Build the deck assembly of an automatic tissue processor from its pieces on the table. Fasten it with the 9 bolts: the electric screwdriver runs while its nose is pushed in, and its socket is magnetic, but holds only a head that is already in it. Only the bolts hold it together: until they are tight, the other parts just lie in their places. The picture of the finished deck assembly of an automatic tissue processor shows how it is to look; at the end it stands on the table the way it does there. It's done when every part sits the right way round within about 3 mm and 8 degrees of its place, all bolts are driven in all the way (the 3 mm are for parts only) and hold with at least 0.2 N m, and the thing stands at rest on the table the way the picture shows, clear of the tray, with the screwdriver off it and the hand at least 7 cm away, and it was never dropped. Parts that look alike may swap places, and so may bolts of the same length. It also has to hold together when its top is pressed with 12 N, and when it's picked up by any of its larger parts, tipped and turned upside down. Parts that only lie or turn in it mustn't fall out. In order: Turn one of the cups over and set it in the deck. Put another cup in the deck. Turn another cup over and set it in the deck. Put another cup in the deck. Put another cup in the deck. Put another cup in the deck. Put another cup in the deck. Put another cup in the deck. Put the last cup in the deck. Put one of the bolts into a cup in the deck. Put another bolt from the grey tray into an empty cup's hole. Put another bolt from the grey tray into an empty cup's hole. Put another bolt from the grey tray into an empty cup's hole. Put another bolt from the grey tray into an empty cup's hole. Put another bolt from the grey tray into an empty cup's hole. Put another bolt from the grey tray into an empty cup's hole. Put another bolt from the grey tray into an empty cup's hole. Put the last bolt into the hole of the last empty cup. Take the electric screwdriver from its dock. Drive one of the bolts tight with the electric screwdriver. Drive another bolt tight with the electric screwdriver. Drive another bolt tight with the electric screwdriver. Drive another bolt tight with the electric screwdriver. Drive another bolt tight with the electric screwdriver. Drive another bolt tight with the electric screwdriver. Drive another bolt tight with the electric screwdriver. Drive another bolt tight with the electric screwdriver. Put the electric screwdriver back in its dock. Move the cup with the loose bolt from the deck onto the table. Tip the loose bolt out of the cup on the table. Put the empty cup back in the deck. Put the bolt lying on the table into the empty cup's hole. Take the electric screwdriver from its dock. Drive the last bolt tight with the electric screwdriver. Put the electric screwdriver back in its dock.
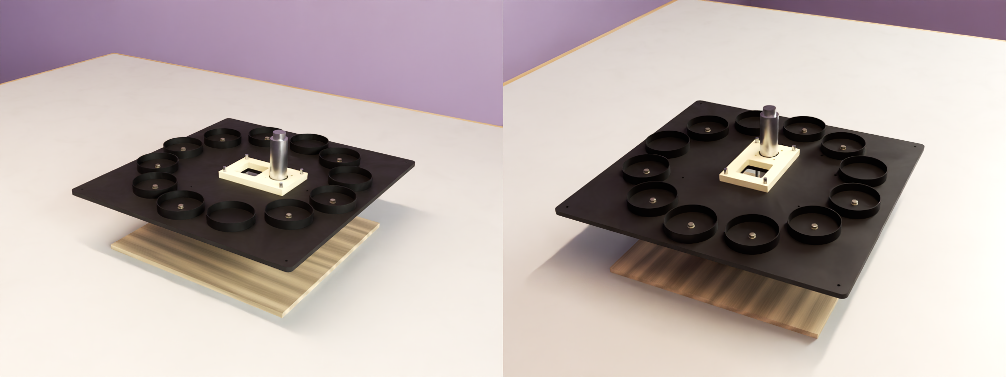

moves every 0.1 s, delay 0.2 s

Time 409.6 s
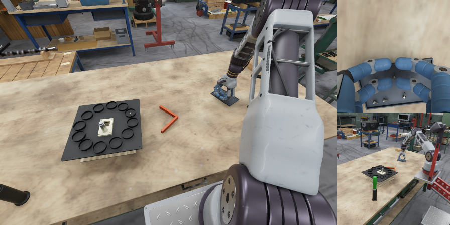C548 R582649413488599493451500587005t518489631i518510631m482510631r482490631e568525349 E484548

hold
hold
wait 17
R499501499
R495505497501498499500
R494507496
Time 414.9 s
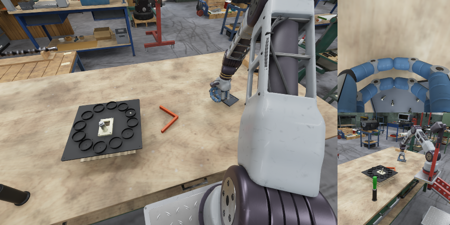C548 R571647403493599488455507589000t518493631i518506630m482507631r482493631e560517347 E484548

R467504470493506496500
R467506471493506497500
R467510472493507497500
R470511475494506497500
R477508481495504498500
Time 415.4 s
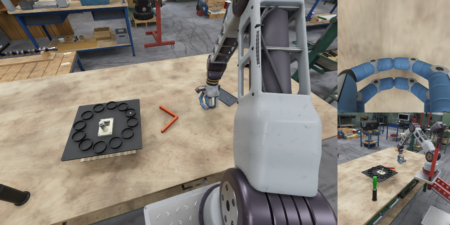C548 R553648388498597477466521592000t518493631i518506630m482507631r482493631e548511345 E484548

R486506488497503499500
R494503494
hold
hold
hold
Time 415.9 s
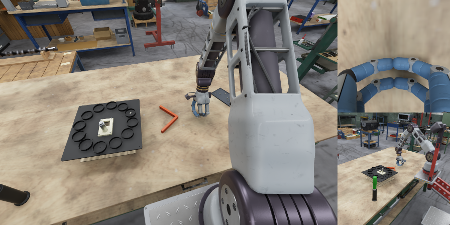C548 R542651379499596470474528592000t518493631i518506630m482507631r482493631e541512346 E484548

hold
Ri500497499
R501502501499500500500
R502504501i500498499m500497498r500503498
hold
R500501500
R500502500
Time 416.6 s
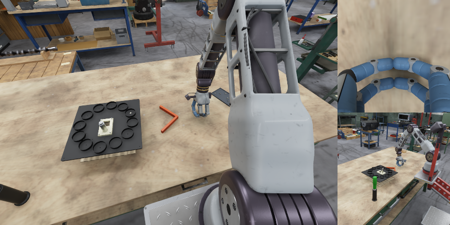C548 R543652379499595470474529592000t518493631i518506631m482507631r482493631e542513347 E484548

R500502500
R500500500
hold
hold
hold
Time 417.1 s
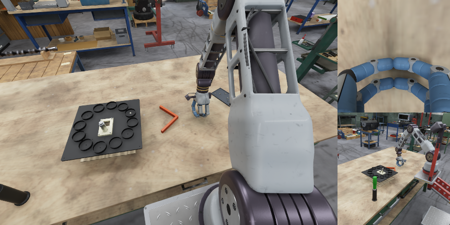C548 R543653379499595470474529592000t518493631i518506631m482507631r482493631e542513347 E484548

hold
Rt500501499
Rt500500499i500500499m500499499r500501499
Rt500497499i500502499m500502499r500498499
Rt500496500i500504500m500504500r500496500
Ri500504500r500496500
hold
Rm500503501
R500500500t500497500i500504500m500506501r500497500
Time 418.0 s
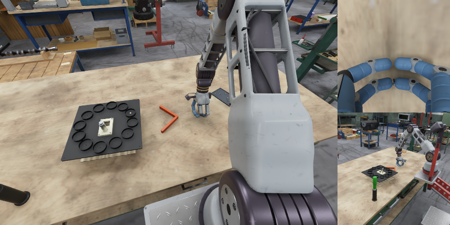C548 R543653379499595470474529592004t518490631i518510630m482509630r482490631e542513347 E484548

R500499500m500507500
Rm500507500
R500499500
Rm500500501
Rm500498500
hold
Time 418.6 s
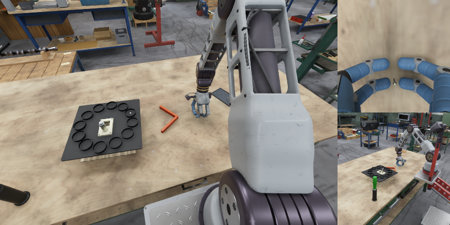C548 R543652379499595470474529592012t518487631i518514630m482517630r482486631e542513347 E484548

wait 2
R500500500500500501500
R501498501499500505500
R502496501499501510500
R503496500499501516500
R503496500499501522500
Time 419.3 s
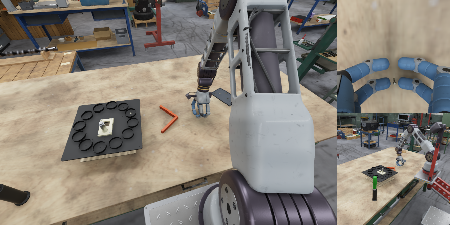C548 R543652379495595469473529592012t518486631i518514630m482514631r482486631e543513347 E484548

R505497500499502525500
R505497500499503525500
R505498501499503525500
R505498501499503525500
R505499501498504525500
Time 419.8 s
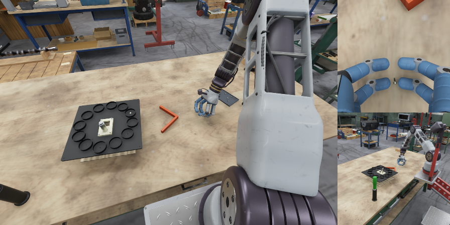C548 R544649379457585469467517593012t518486631i518514630m482514631r482486631e558517347 E484548

R505499501497504525500
R505499501497505525500
R506499501497505525500
R506500501497505524500
R505501501496505523500
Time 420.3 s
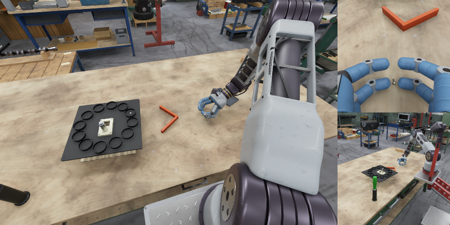C548 R545647380422556471469505595012t518486631i518514630m482514631r482486631e574531350 E484548

R504501500496505518500
R503501500497503513500
hold
hold
hold
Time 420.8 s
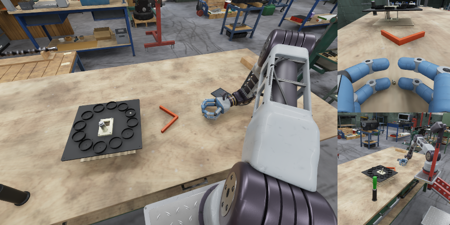C548 R547647381407526475475500597012t518486631i518514630m482514631r482486631e584548352 E484548

hold
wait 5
R500499500500494500500
R500498500500487500500
R500499501500483500500
R500501501499483500500
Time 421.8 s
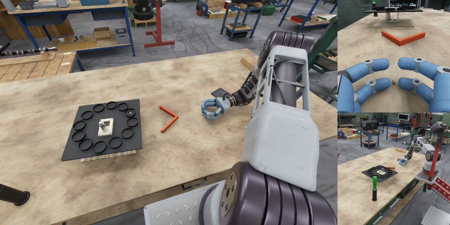C548 R547646380407526473472500596012t518486631i518514630m482514631r482486631e584550352 E484548

R500501501499489500500
hold
hold
hold
hold
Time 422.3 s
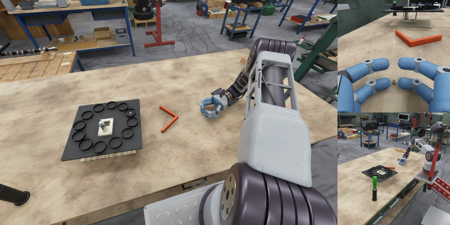C548 R548646380416526453451501587012t518486631i518514630m482514631r482486631e579556356 E484548

hold
R500502499500498501500
R500504499500497501500
R500504500
R500502500
R500502500
hold
R500502500
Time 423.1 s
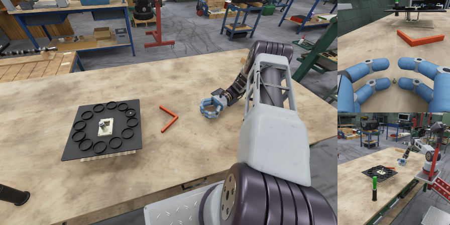C548 R548648380417525451449500586012t518486631i518514630m482514631r482486631e578558356 E484548

hold
R500502500
R500500500
hold
Rr500499500
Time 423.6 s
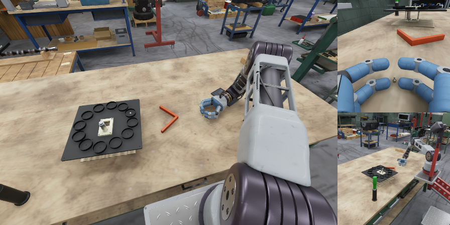C548 R548648380417525451449500586012t518486631i518514630m482514630r482486631e578558357 E484548

hold
Rm500499500
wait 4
Rt500504500i500496500m500496500r500504500
Rt500505500i500495500m500495500r500505500
Rm500495500r500505500
Rt500504500i500495500m500495500r500505500
Rt500503500i500495500m500495500r500506500
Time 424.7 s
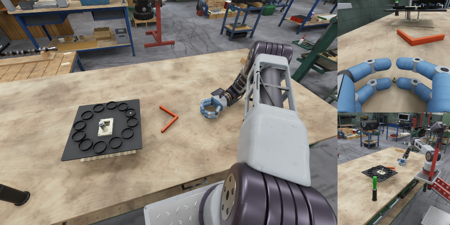C548 R548648380417525451449500586005t518490631i518511631m482511631r482489631e578558356 E484548

Rt500504500i500495500m500495500
Rt501500500i500499500m500498499r500502499
Rt501501498i500496497m500495496r500505496
Rt500503496i500493495m500492494r500508494
Rt500504496i500493495m500491494r500509494
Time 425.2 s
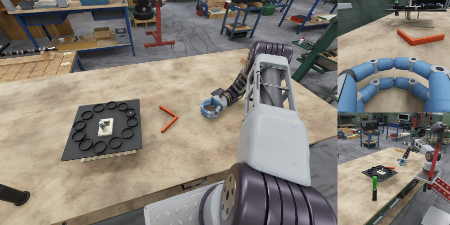C548 R548648380417525451449500586000t518493631i518507631m482508632r482492632e578558356 E484548

hold
Rt500503498i500495497m500492495r500508495
Rt500502499i500496498m500493496r500507496
Ri500497498m500494496r500506496
Rt500501500i500498499m500494497
Rm500495497r500505497
Ri500498499
Rr500504497
Rm500496497
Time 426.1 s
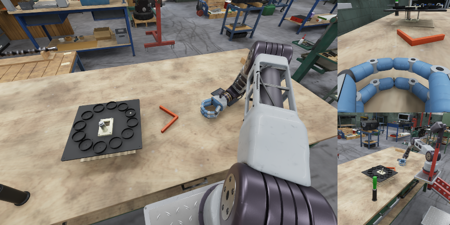C548 R548648380417525451449500586000t519493630i518506630m482508631r482492631e578558356 E484548

Ri500498499
Rm500496498r500504498
hold
R500499500t500501499
R498494499501501498500
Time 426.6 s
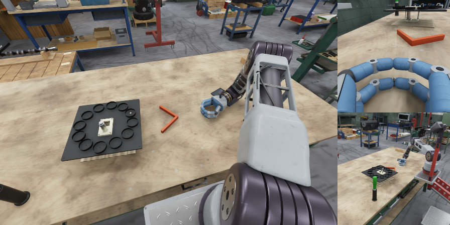C548 R548648380417525451449500586000t519493630i518506630m482508631r482492631e578558356 E484548

R495488497503501496500
R489482494506503491500t500501500i500499499
R484481492508504485500
R481480490509504482500
R479482490509505482500
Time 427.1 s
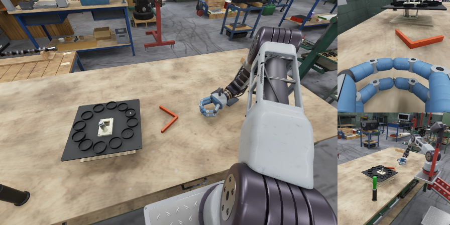C548 R544643378418536455452500588000t519493630i518506630m482508631r482492631e577548355 E484548

R479483490509505482500i500498499
R480484490509505481500
R481484490508504481500
R480484490508504481500
R478486490508505481500
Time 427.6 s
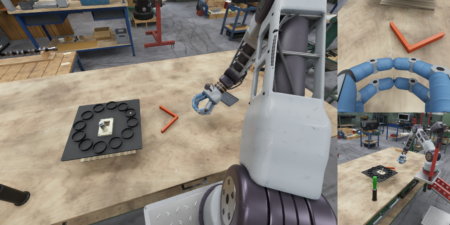C548 R534635373433568470461501592000t519493630i518506630m482508631r482492631e564515345 E484548

R476486489507506481500
R475487489507506481500
R473487489506506481500
R470489488505507481500
R467490486505508481500
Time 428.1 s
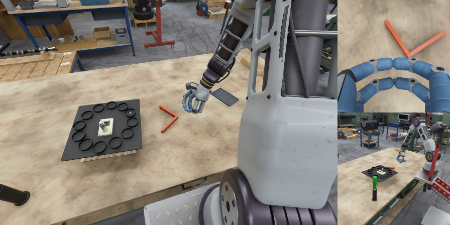C548 R522628368458590486470501596000t519493630i518506630m482508631r482492631e546493329 E484548

R463491485505509482500
R460492485504510483500
R457495483503512486500
R455498481502513488500
R453500481501514491500
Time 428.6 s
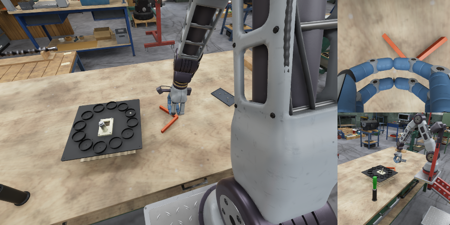C548 R504624361489599498487501599000t519493630i518506630m482508631r482492631e526483314 E484548

R452502481500514493500
R452502481500514495500
R452502481499514496500
R454503481499514497500
R456505482500514498500
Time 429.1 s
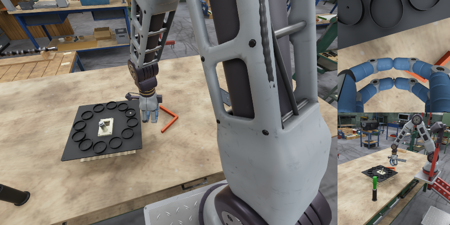C548 R479624351503600500511500599000t519493630i518506630m482508631r482492631e508483308 E484548

R457505482500514499500
R458507481500513500500
R465506483500511500500
R474505488500508500500
R485503494500504501500
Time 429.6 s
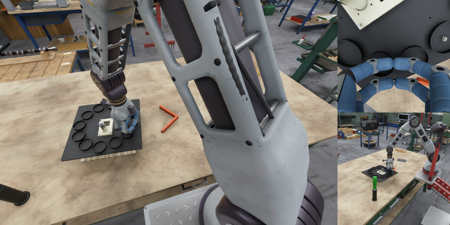C548 R455627342506600498535500594000t519493630i518506630m482508631r482492631e493488304 E484548

hold
hold
hold
hold
hold
